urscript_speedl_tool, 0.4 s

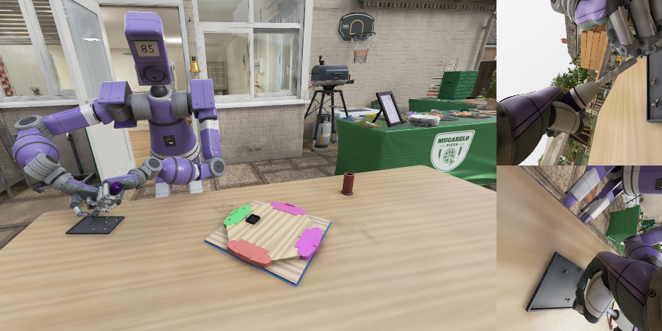R -551 429 661, 43 70 -57, 52 33 79, 0, tips 17 38 106, 19 51 108, 6 44 66, -10 42 59. L -433 359 577, 12 54 -83, 69 56 46, 0, tips 35 -63 102, 20 -36 70, 5 -35 70, -9 -32 63. Base. Camera 464, -1 36 93, 100 3 0

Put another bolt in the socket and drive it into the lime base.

speedl(in_tool([-0.003, -0.002, -0.002, 0.01, -0.01, -0.01]), a=5) # right
rq_move(255) # right
set_thumb([0.000, 0.000, 0.000]) # right
set_index([0.000, 0.000, 0.000]) # right
set_middle([0.000, 0.000, 0.000]) # right
set_ring([0.000, 0.000, 0.000]) # right
speedl(in_tool([0.000, 0.000, 0.000, 0.00, 0.00, 0.00]), a=5) # left
rq_move(255) # left
set_thumb([0.000, 0.000, 0.000]) # left
set_index([0.000, 0.000, 0.000]) # left
set_middle([0.002, 0.000, 0.000]) # left
set_ring([0.000, 0.000, 0.000]) # left
set_base([0.000, 0.000, 0.000])
